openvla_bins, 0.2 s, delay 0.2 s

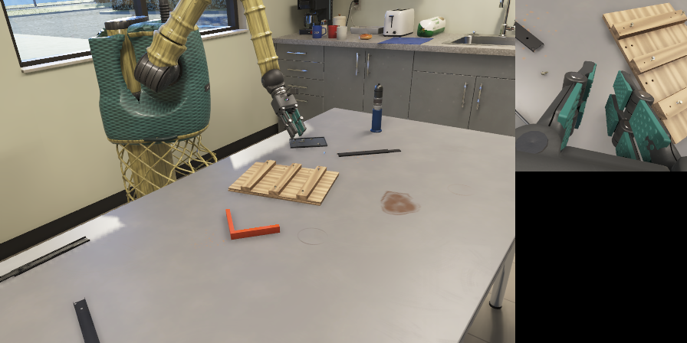R 146 -155 1524, 38 88 -30, -88 24 -41, 24. Base. Camera 1374, -6 -91 -42

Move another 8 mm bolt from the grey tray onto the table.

139 123 160 140 113 132 62 128 128 128
